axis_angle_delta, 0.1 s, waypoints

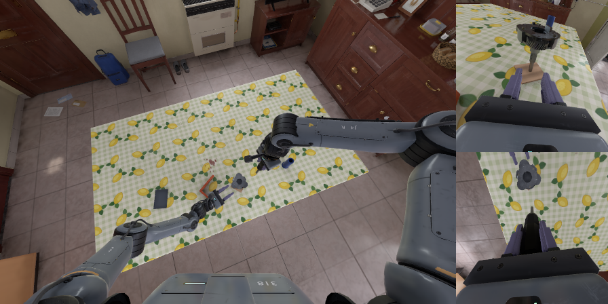R 415 -158 325, 0 0 -100, 90 43 0, 31. L 331 -7 51, 55 -79 -29, -82 -57 0, 40. Base. Head 0 69. Camera 216 0 984, 36 0 -93, 0 -100 0

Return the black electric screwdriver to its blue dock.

right position: 1.7 -4.2 -0.1; rotation: -0.03 0.00 -1.00 8.8; gripper: 0.0
left position: -1.3 2.8 0.2; rotation: -0.03 0.95 0.30 0.8
base: 0.0 0.0 0.0
head: -0.1 0.0
